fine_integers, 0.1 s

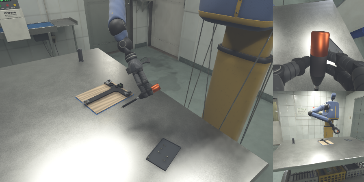R 582 -74 172, -7 67 -74, 57 63 53, 27, tips 0 -26 176, 15 23 178, -15 23 177. Base. Camera 1064 524 669, -48 -69 -54, -82 57 0
58176,-7359,17236,-7694,-25842,-9714,2688,0,-2616,17606,1517,2302,17765,-1517,2342,17741,0,0,0

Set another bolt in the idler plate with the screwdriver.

57873,-10604,17899,-10035,-24454,-11071,1228,0,-550,16841,1517,812,17203,-1517,788,17178,1,3,0
